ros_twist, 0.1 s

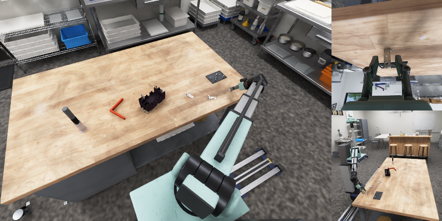R 518 -682 46, 58 -4 -82, 7 100 0, 42. Base. Camera 20 138 899, 52 -25 -82, -44 -90 0

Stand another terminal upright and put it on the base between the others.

twist: {linear: {x: 0.004, y: 0.005, z: 0.004}, angular: {x: 0.10, y: 0.33, z: -0.60}}
gripper: {position: 0.042}
cmd_vel: {linear: {x: 0.000, y: 0.000}, angular: {z: 0.00}}
